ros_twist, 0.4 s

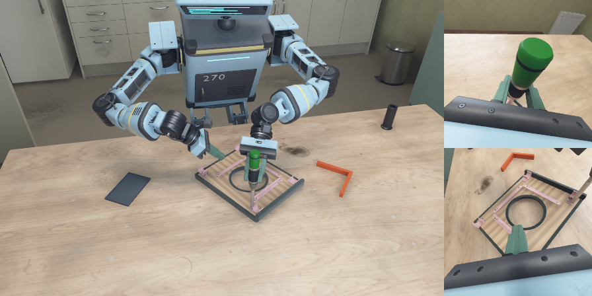R 527 -100 111, 7 72 -69, 100 -9 0, 0. L 716 -35 164, 76 -36 -55, -43 -90 0, 31. Base. Camera 1480 -264 876, -79 14 -60, 18 98 -1

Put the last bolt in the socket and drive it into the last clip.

right_twist: {linear: {x: 0.000, y: 0.000, z: 0.000}, angular: {x: 0.00, y: 0.00, z: 0.00}}
right_gripper: {position: 0.000}
left_twist: {linear: {x: -0.005, y: -0.001, z: -0.006}, angular: {x: 0.00, y: 0.00, z: 0.00}}
left_gripper: {position: 0.000}
cmd_vel: {linear: {x: 0.000, y: 0.000}, angular: {z: 0.000}}
